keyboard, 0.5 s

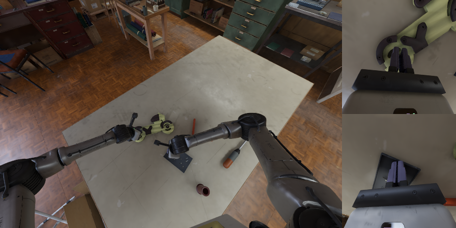R -3 713 126, -25 97 1, 6 0 100, 2. L -205 695 243, 21 90 38, 88 0 -47, 6. Base. Head -16 62. Camera 733, 0 88 47, 100 0 0

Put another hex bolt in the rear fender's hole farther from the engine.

R> x1 L> f2 z14
